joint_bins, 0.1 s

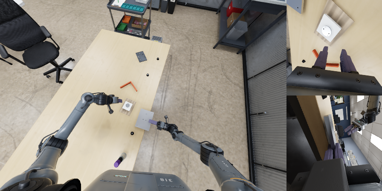R joints 16 24 -89 46 26 61 -50, 316 -51 16, 25 97 -1, 0 1 100, 9. L joints 10 37 -23 94 -64 -38 99, 454 235 114, 26 -29 -92, -8 94 -32, 36. Torso joints 559. Base. Camera 216 4 907, 36 2 -93, 7 -100 0

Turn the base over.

127 125 129 123 127 131 128 0 128 128 128 128 128 128 128 98 128 128 128 128
